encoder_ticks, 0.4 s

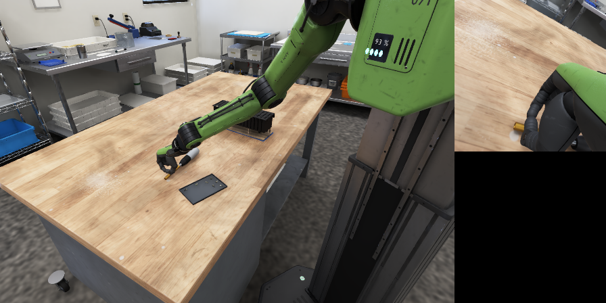R joints -10 39 74 -48 83, 382 -541 26, 13 -1 -99, 38 -93 6, 0, tips 17 38 106, 19 51 108, 6 45 64, -10 42 57. Torso joints 818. Base. Camera 536 238 606, -40 -74 -54, -88 47 0
1939,2491,2894,1506,2990,0,17,38,106,19,51,108,6,45,64,-10,42,57,818,0,0,2048

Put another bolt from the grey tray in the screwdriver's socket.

1948,2484,2884,1525,2985,0,18,40,105,20,46,104,6,44,65,-10,42,57,818,0,0,2048
